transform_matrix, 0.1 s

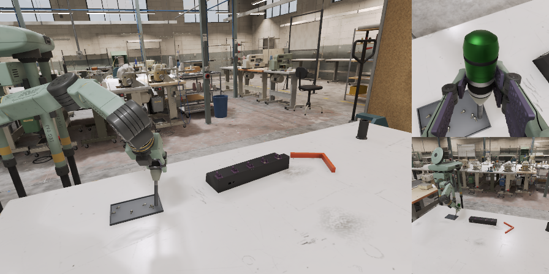R 598 507 115, -60 26 -76, 38 92 1, 37. Base. Camera 1260 424 429, -88 34 -34, 37 93 -6
matrix: -0.699 0.385 -0.603 0.598 0.287 0.923 0.256 0.507 0.655 0.006 -0.756 0.115; gripper: 0.037
base: 0.000 0.000 0.000

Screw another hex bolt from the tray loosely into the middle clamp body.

matrix: -0.699 0.385 -0.603 0.598 0.288 0.923 0.256 0.508 0.655 0.005 -0.755 0.118; gripper: 0.020
